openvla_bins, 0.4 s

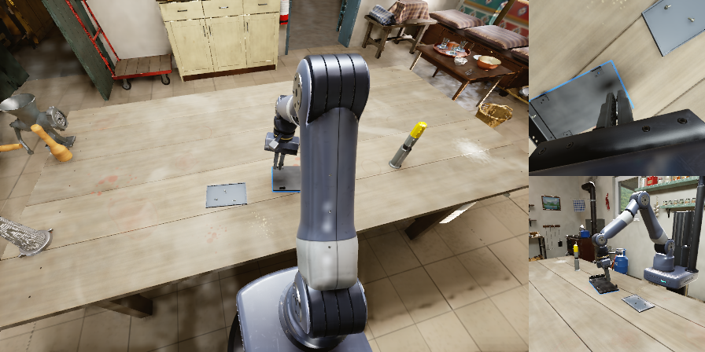R 49 -38 811, -10 74 66, -99 -17 4, 6. Base. Camera 689, 0 -62 -78

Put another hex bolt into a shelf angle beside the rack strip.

192 114 141 190 128 104 0 128 128 128
